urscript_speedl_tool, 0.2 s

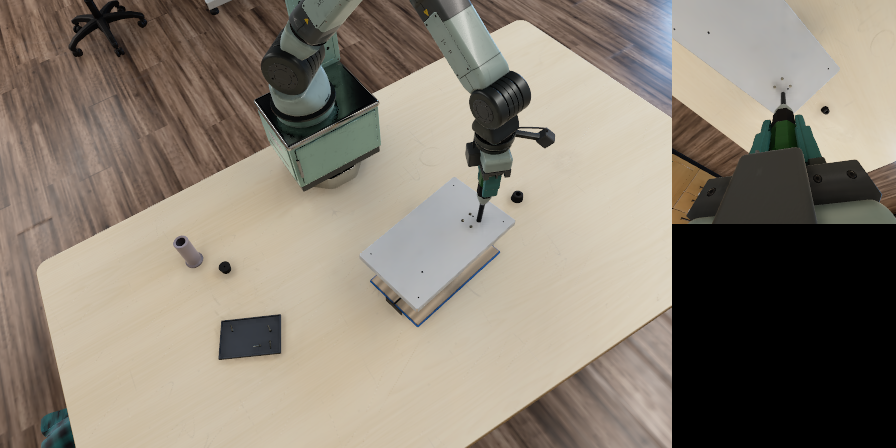R 200 810 610, 4 100 0, -5 0 100, 32. Camera 1084, -11 83 55, 99 13 0

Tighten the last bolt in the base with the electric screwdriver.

speedl(in_tool([0.000, 0.000, 0.000, 0.00, 0.00, 0.00]), a=5)
rq_move(254)
